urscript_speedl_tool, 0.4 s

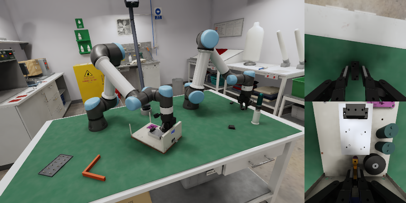R 51 530 754, -1 100 1, 65 0 76, 7. L 728 571 1118, 0 100 0, 43 0 -90, 30. Camera 1360, -3 38 92, 100 8 0

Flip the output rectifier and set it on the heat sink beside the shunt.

speedl(in_tool([0.000, 0.000, 0.000, 0.00, 0.00, 0.00]), a=5) # right
rq_move(255) # right
speedl(in_tool([0.000, 0.000, 0.000, 0.00, 0.00, 0.02]), a=5) # left
rq_move(255) # left
